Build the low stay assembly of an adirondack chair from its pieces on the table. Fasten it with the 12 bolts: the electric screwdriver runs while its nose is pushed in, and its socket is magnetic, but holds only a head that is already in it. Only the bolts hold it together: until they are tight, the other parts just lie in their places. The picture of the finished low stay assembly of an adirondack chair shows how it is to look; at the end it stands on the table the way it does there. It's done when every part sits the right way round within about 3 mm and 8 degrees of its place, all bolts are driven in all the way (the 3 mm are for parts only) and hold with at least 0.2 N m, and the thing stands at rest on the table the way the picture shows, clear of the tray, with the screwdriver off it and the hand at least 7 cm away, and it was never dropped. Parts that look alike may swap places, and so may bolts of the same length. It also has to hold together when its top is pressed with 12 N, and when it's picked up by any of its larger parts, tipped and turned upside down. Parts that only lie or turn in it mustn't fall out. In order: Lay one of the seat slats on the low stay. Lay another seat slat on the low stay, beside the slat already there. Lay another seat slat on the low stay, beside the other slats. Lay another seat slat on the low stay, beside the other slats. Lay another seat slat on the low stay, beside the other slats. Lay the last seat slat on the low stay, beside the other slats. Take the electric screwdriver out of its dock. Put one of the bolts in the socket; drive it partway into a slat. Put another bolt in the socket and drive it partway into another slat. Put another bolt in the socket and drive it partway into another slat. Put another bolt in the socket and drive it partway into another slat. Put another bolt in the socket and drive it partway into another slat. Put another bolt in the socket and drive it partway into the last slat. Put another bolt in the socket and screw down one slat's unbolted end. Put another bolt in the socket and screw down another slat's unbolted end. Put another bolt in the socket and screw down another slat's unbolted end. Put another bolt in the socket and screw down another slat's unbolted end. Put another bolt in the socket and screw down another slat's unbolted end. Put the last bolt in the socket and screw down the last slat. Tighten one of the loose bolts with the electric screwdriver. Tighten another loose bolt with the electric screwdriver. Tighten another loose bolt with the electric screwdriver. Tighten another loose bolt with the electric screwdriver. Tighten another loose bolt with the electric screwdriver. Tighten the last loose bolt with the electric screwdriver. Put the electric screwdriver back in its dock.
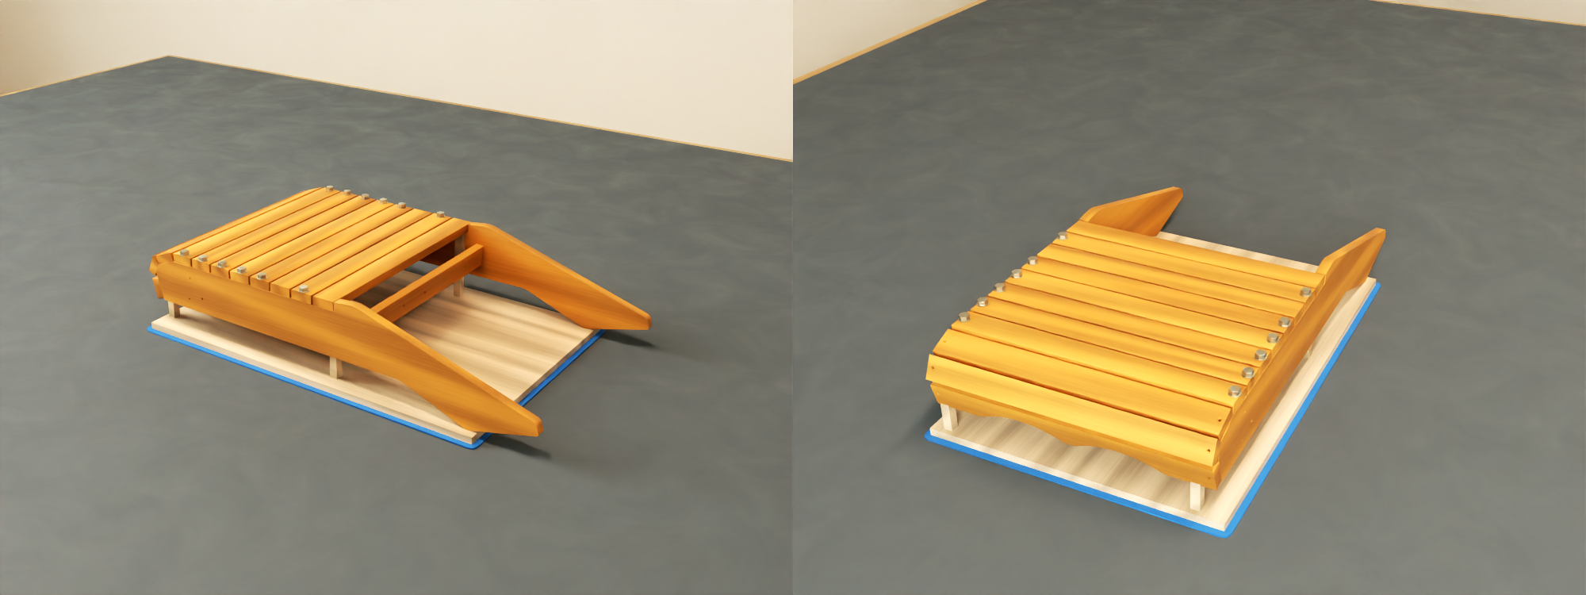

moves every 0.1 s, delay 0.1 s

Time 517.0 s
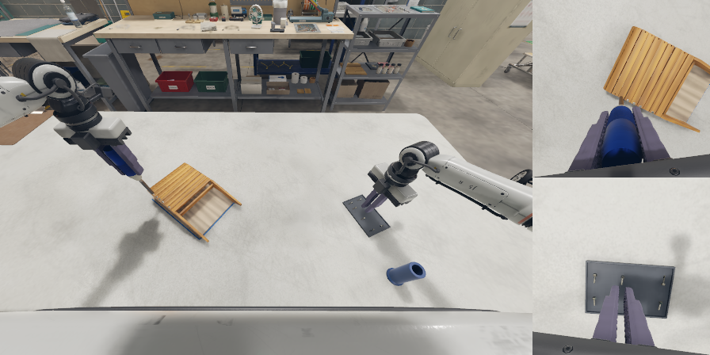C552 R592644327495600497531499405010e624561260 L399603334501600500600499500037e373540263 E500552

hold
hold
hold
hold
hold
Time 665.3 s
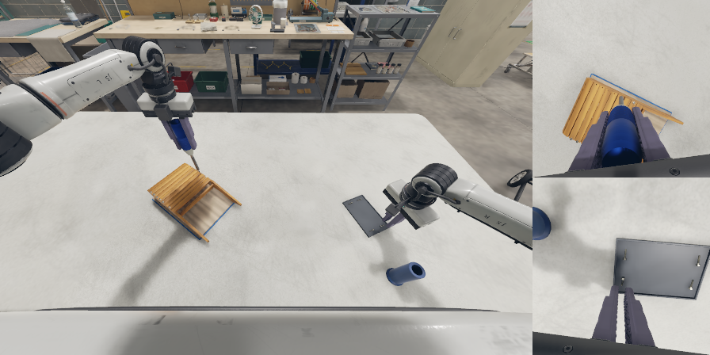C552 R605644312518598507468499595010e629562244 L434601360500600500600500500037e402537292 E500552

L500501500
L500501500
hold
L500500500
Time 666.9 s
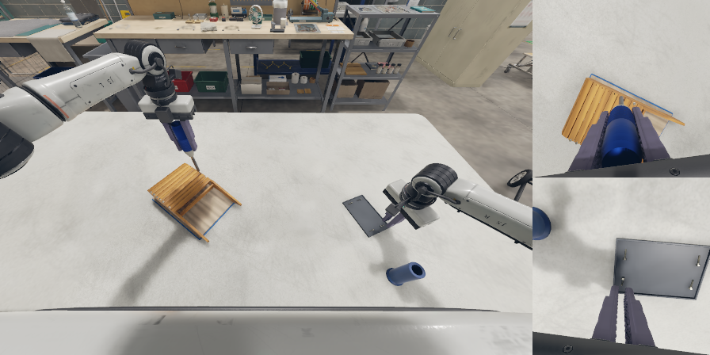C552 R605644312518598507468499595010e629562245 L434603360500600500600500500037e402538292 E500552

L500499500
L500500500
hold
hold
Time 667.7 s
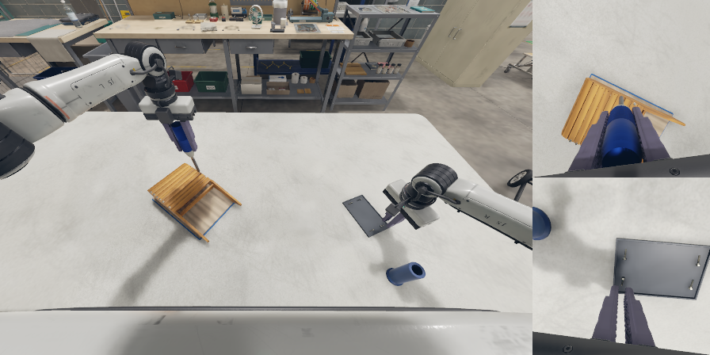C552 R605644312518598507468499595010e629562245 L434604360500600500600500500037e402538292 E500552

hold
hold
hold
hold
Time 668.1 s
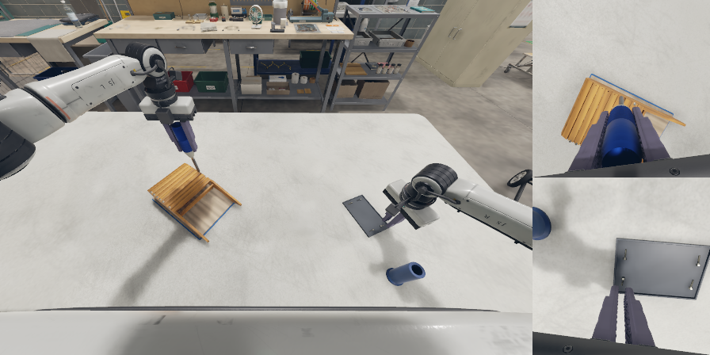C552 R605644312518598507468499595010e629562245 L434604361500600500600500500037e402538292 E500552

hold
hold
hold
hold
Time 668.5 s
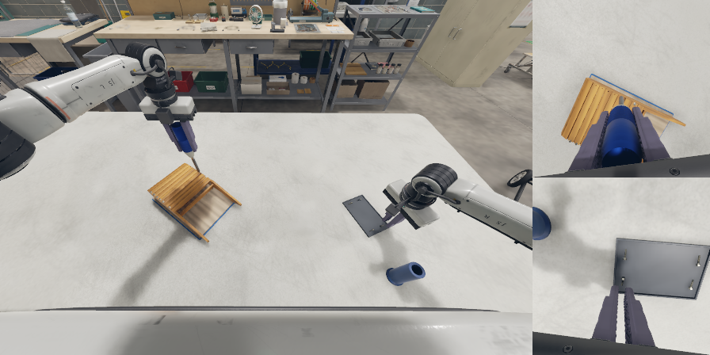C552 R605644312518598507468499595010e629562245 L434604360500600500600500500037e402538292 E500552

hold
hold
hold
hold
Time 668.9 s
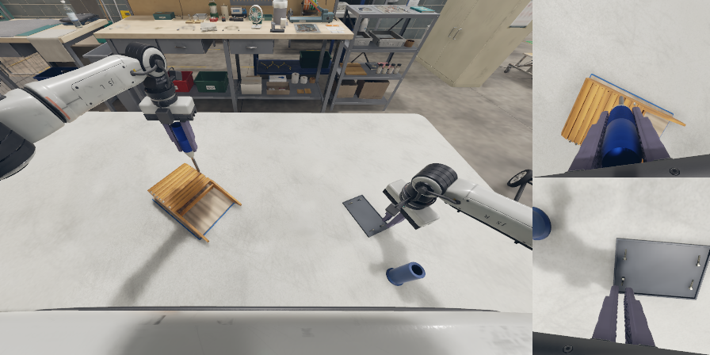C552 R605644312518598507468499595010e629562245 L434604360500600500600500500037e402538292 E500552

hold
hold
hold
hold
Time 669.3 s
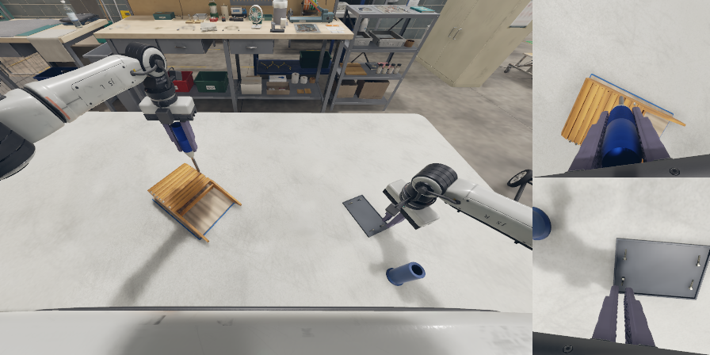C552 R605644312518598507468499595010e629562245 L434604360500600500600500500037e402538292 E500552

hold
hold
hold
hold
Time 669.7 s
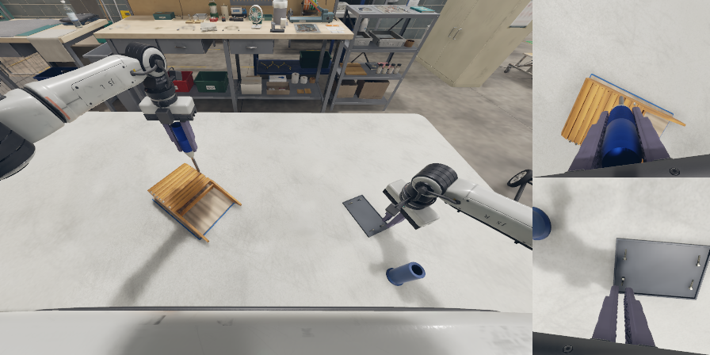C552 R605644312518598507468499595010e629562245 L434604360500600500600500500037e402538292 E500552

hold
hold
hold
hold
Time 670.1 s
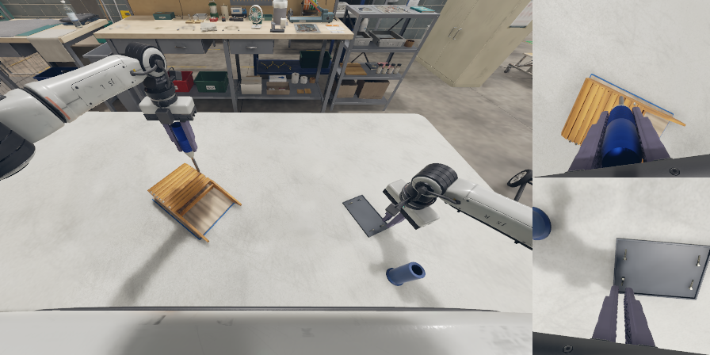C552 R605644312518598507468499595010e629562245 L433604360500600500600500500037e402538292 E500552

L501500499
L503500498
L504500498
hold
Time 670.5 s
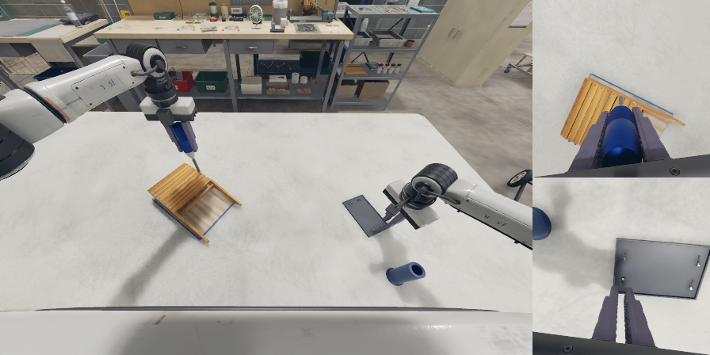C552 R605644312518598507468499595010e629562245 L434604360500600501600500500037e402538292 E500552

L500500500
L497500501
L495500502
hold
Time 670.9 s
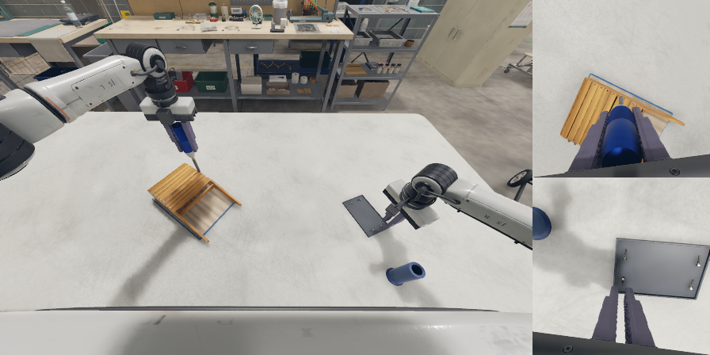C552 R605644312518598507468499595010e629562245 L434604360501600500600499500037e402539292 E500552

hold
L502500500
L503500499
hold
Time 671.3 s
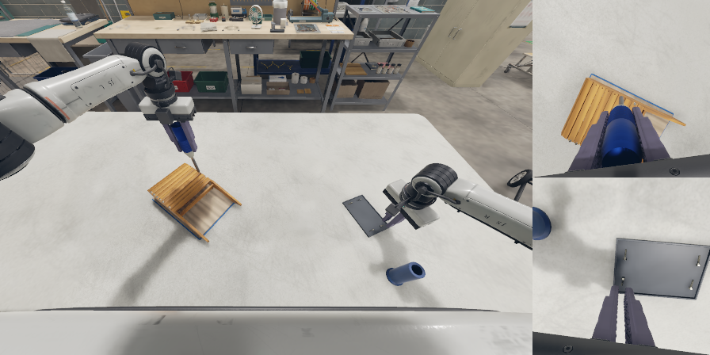C552 R605644312518598507468499595010e629562245 L434604360500600500600500500037e402538292 E500552

hold
L500499500
hold
hold
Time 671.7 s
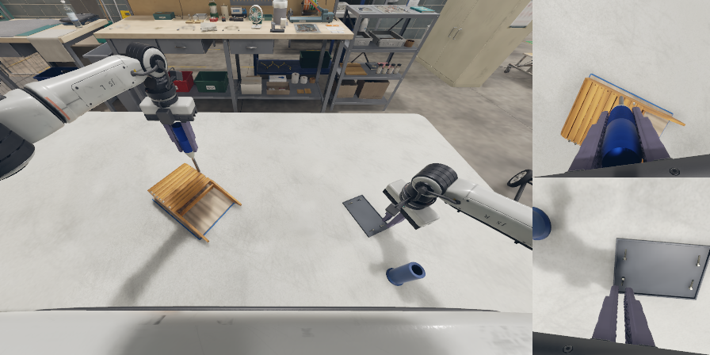C552 R605644312518598507468499595010e629562245 L434604360500600500600500500037e402538292 E500552

hold
hold
hold
Le501505500
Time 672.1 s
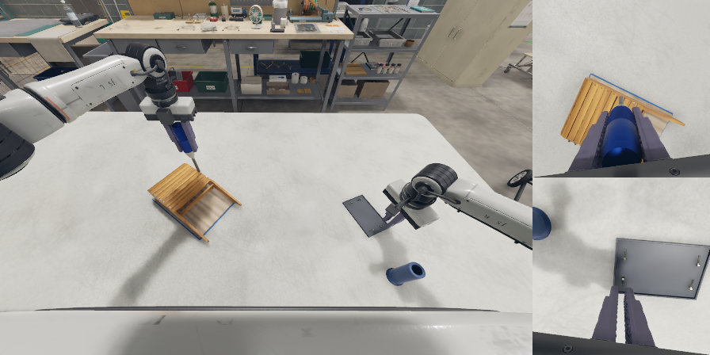C552 R605644312518598507468499595010e629562245 L434604360500600500600500500037e402538292 E500552

hold
hold
hold
hold
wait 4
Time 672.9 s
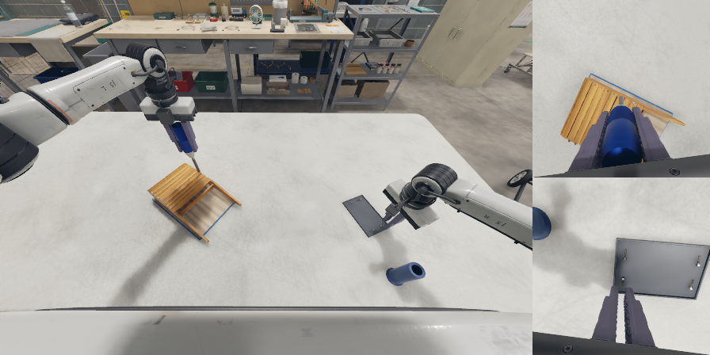C552 R605644312518598507468499595010e629562245 L434604360500600500600500500037e402540292 E500552

hold
hold
hold
hold
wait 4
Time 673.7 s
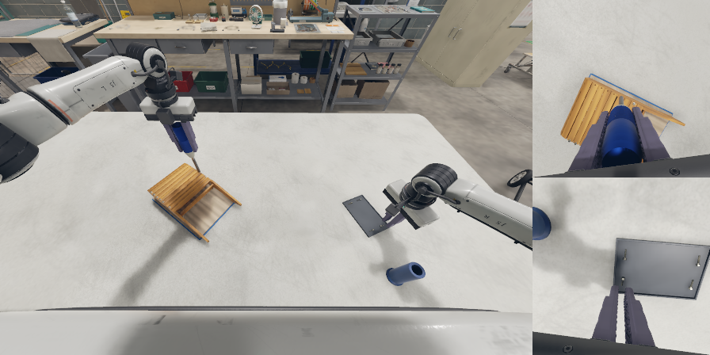C552 R605644312518598507468499595010e629562245 L434604360500600500600500500037e402540292 E500552

hold
hold
hold
hold
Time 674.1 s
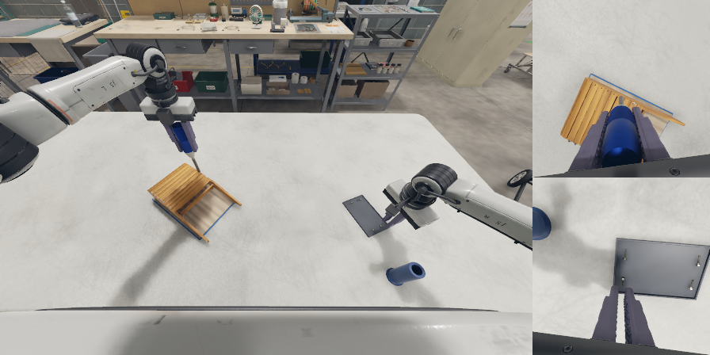C552 R605644312518598507468499595010e629562245 L434604360500600500600500500037e402540292 E500552

hold
L501500499
L501500498
L501500498
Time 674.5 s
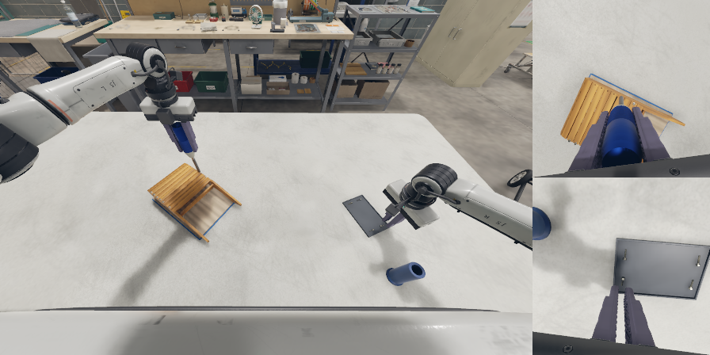C552 R605644312518598507468499595010e629562245 L434604360500600500600500500037e402540292 E500552

hold
L499500501
L497500504
L497500504
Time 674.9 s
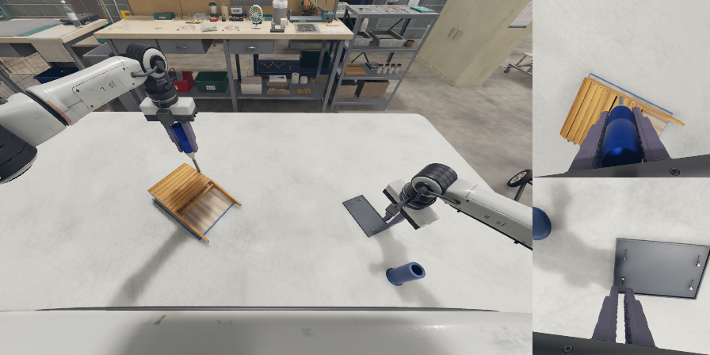C552 R605644312518598507468499595010e629562245 L434604360501600500600499500037e402540292 E500552

hold
L501500500
L503500499
L503500498
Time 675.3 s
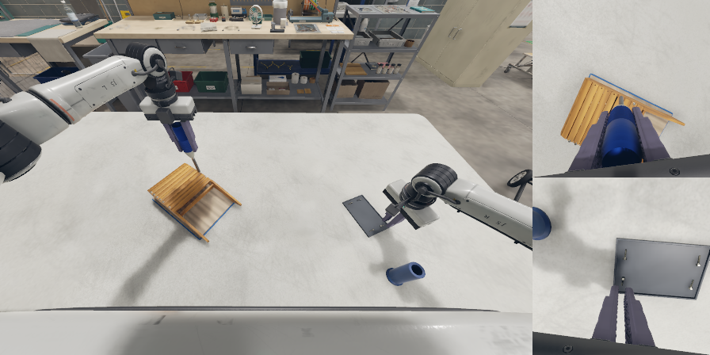C552 R605644312518598507468499595010e629562245 L434604361501600500600499500037e403540292 E500552

L502500499
L499500501
L496500501
L496500501
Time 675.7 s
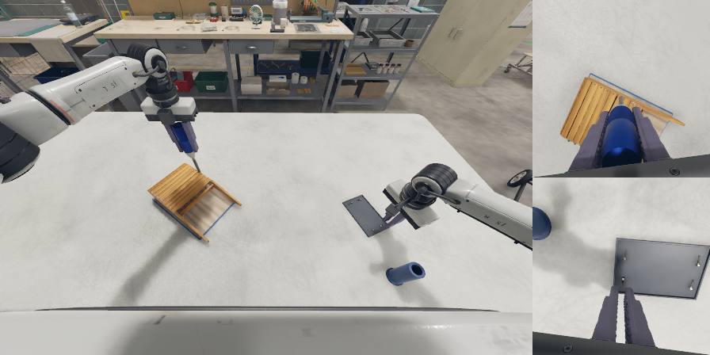C552 R605644312518598507468499595010e629562245 L434604360500600500600500500037e402540292 E500552

hold
L500500501
L501500500
L502500500
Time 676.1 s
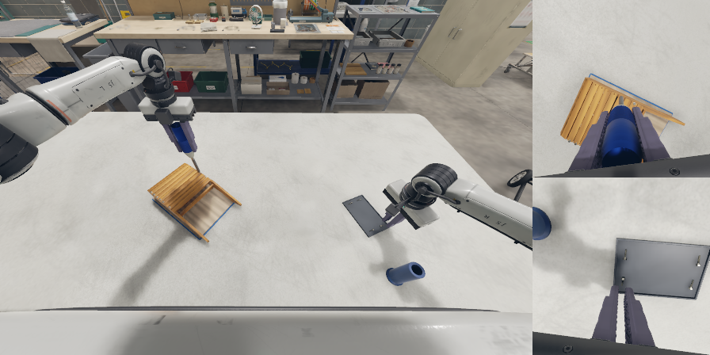C552 R605644312518598507468499595010e629562245 L433604360501600500600499500037e402540292 E500552

hold
hold
hold
hold
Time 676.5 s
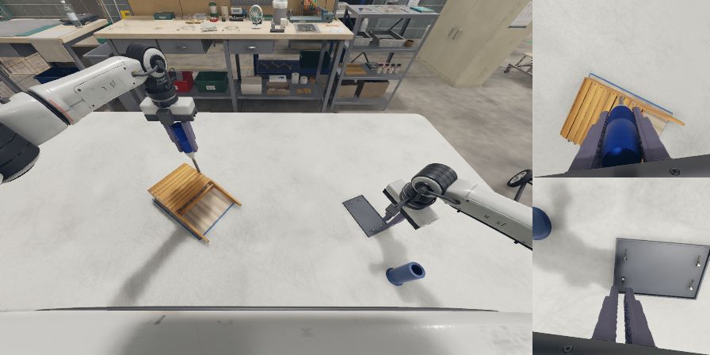C552 R605644312518598507468499595010e629562245 L434604360501600500600499500037e402540292 E500552

hold
hold
hold
hold
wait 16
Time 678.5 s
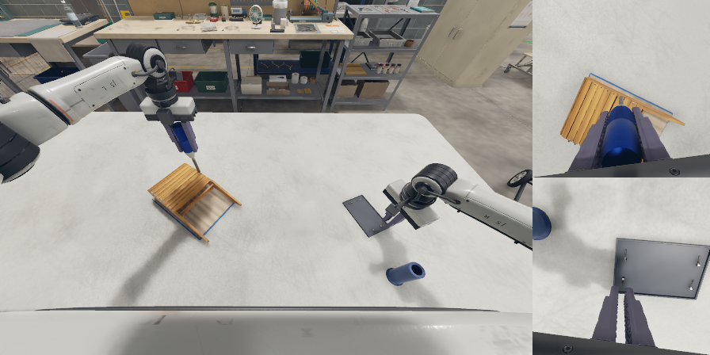C552 R605644312518598507468499595010e629562245 L434604360501600500600499500037e402540292 E500552

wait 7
L500500500
L500502499
L500504499
L500505500
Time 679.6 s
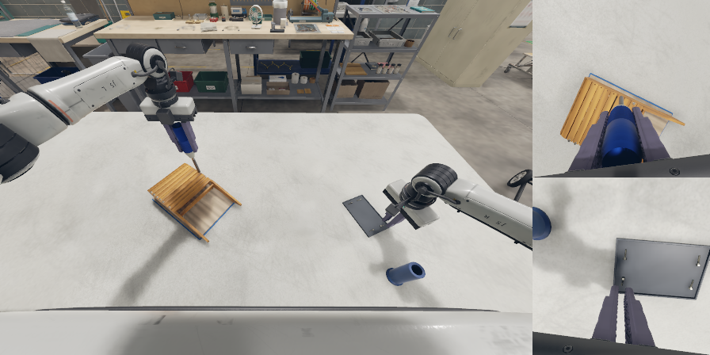C552 R605644312518598507468499595010e629562245 L434604360500600500600500500037e402540292 E500552

L500505500
L500505500
hold
hold
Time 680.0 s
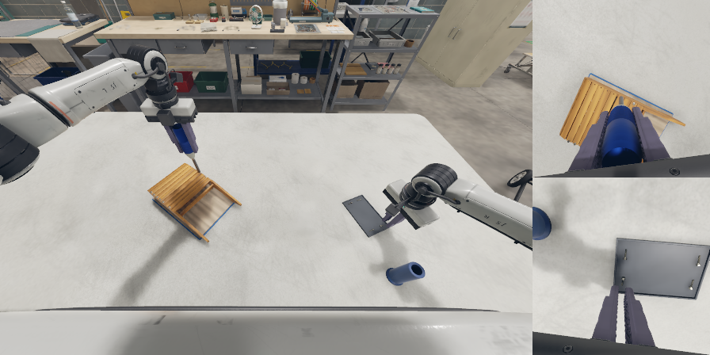C552 R605644312518598507468499595010e629562245 L434605360500600500600500500037e402540292 E500552

hold
L500505500
hold
hold
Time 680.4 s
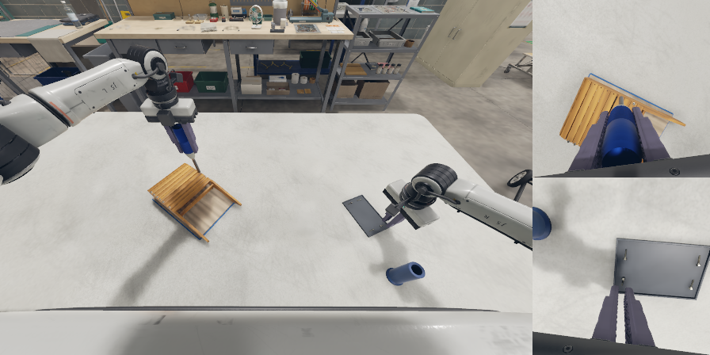C552 R605644312518598507468499595010e629562245 L434605360500600500600500500037e402541292 E500552

hold
hold
hold
L500505500
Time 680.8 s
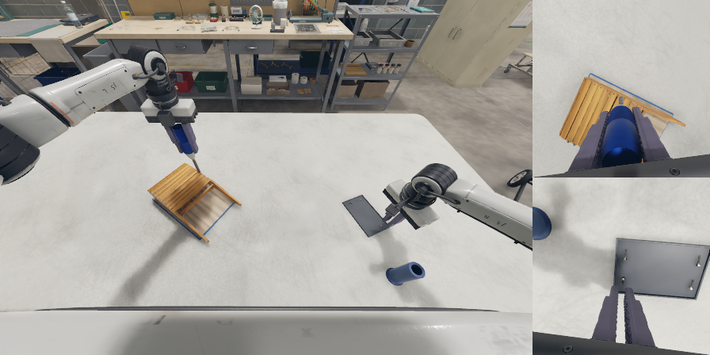C552 R605644312518598507468499595010e629562245 L434605360500600500600500500037e402541292 E500552

hold
hold
hold
hold
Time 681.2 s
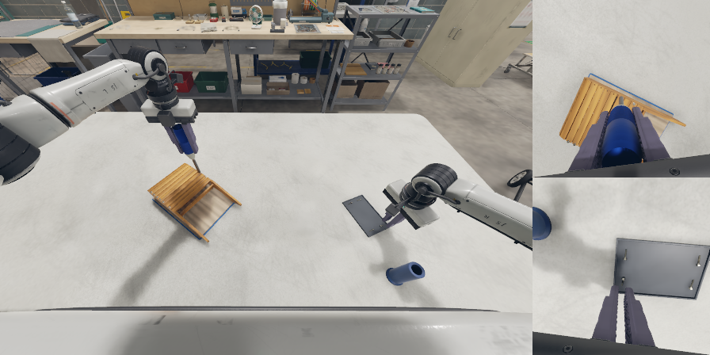C552 R605644312518598507468499595010e629562245 L434605360500600500600500500037e402541292 E500552

hold
hold
L500505500
hold
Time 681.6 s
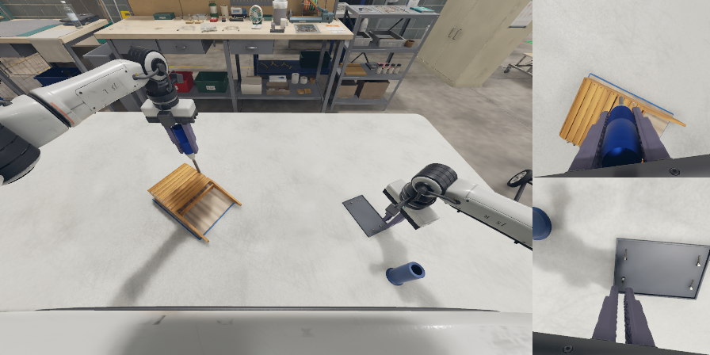C552 R605644312518598507468499595010e629562245 L434605360500600500600500500037e402541292 E500552

hold
hold
hold
hold
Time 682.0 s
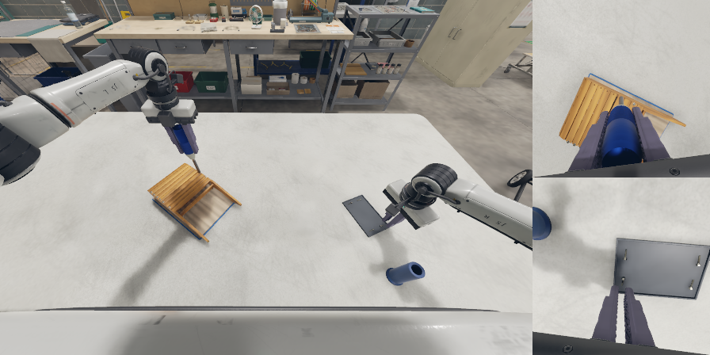C552 R605644312518598507468499595010e629562245 L434606360500600500600500500037e402541292 E500552

hold
L500505500
hold
hold
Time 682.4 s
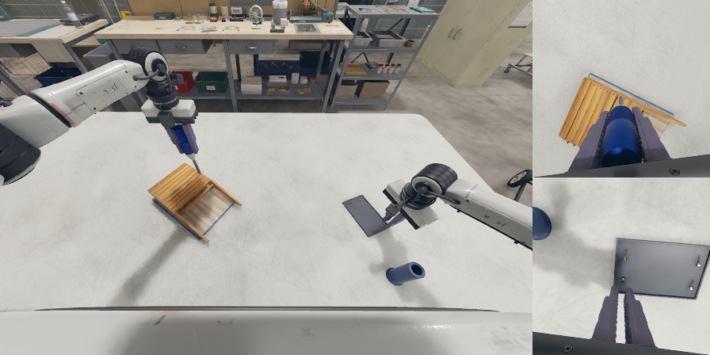C552 R605644312518598507468499595010e629562245 L434606360500600500600500500037e402541292 E500552

hold
hold
hold
hold
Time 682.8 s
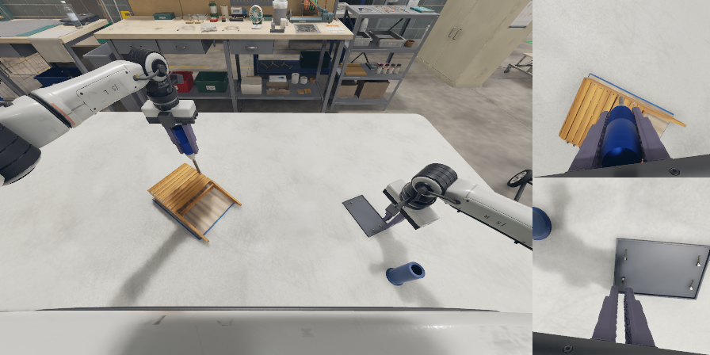C552 R605644312518598507468499595010e629562245 L434606360500600500600500500037e402541292 E500552

L500505500
hold
hold
hold
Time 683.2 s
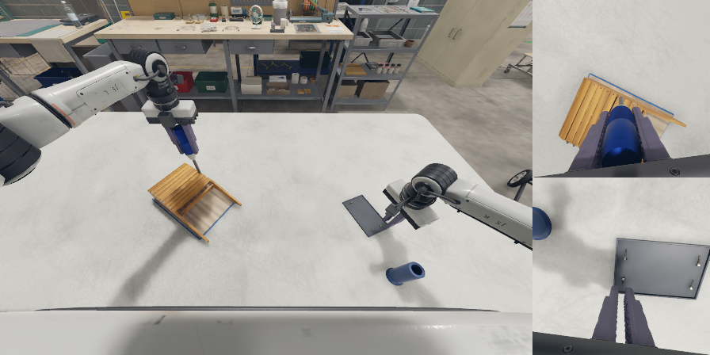C552 R605644312518598507468499595010e629562245 L434606360500600500600500500037e402541292 E500552

hold
hold
hold
L500505500
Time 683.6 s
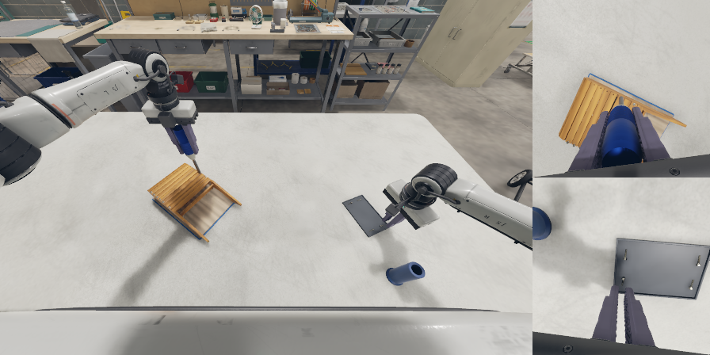C552 R605644312518598507468499595010e629562245 L434606360500600500600500500037e402541292 E500552

hold
hold
hold
hold
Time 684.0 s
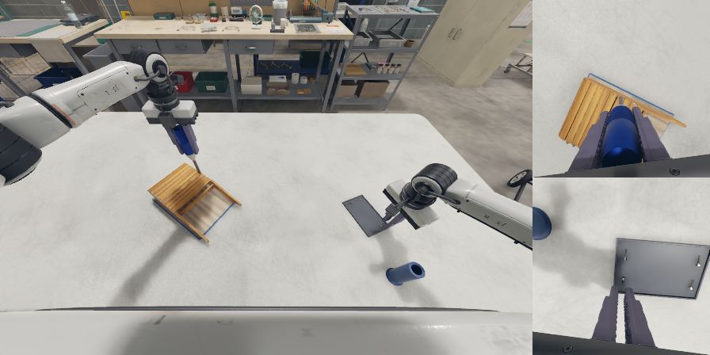C552 R605644312518598507468499595010e629562245 L434606360500600500600500501037e402541292 E500552

Le500509499
hold
hold
hold
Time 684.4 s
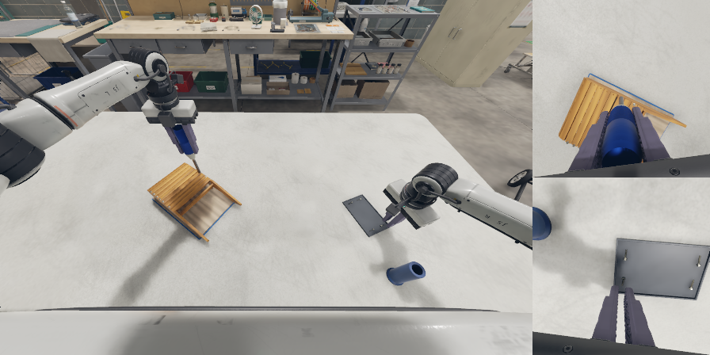C552 R605643312518598507468499595010e629562245 L434606360500600500600500500037e402542292 E500552

hold
hold
hold
hold
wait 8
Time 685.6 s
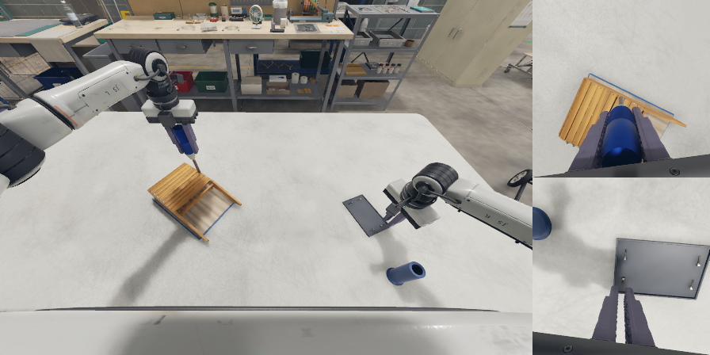C552 R605643312518598507468499595010e629562245 L434606360500600500600500500037e402542292 E500552

hold
hold
hold
hold
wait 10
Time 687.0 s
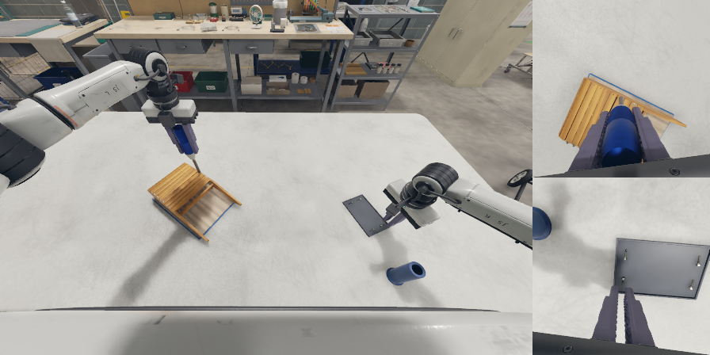C552 R605643312518598507468499595010e629562245 L434606360500600500600500500037e402542292 E500552

hold
hold
hold
hold
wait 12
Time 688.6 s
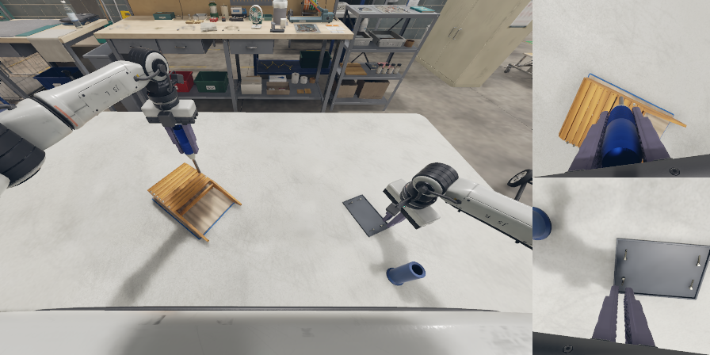C552 R605643312518598507468499595010e629562245 L434606360500600500600500500037e402542292 E500552

hold
hold
hold
hold
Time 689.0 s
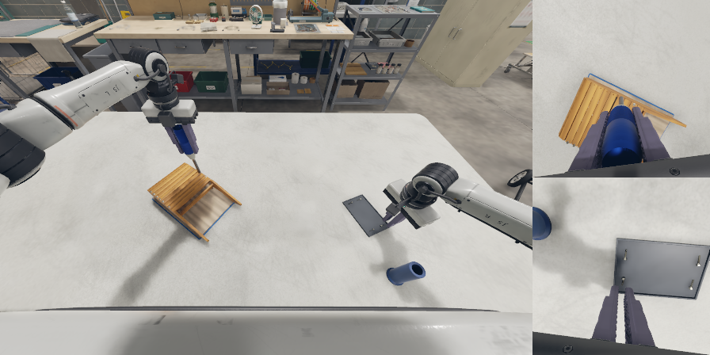C552 R605643312518598507468499595010e629562245 L434606360500600500600500500037e402542292 E500552

hold
hold
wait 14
R499501501500499500506
R498503500
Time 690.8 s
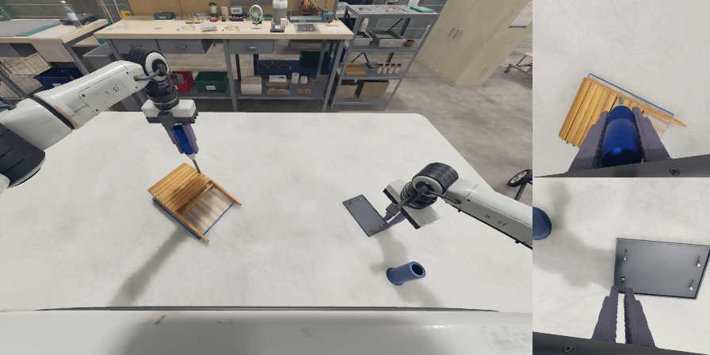C552 R605643312518598507467499595010e629562245 L434606360500600500600500500037e402542292 E500552

R497505500
R496505500500499500500
R497505500
R498506500500500500497
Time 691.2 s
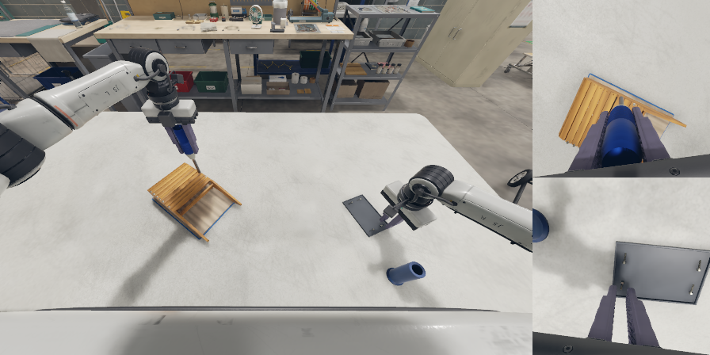C552 R603645312518598507466499594016e629563245 L434606360500600500600500500037e402542292 E500552

R499506500
R500505500
R500504500
R500503500
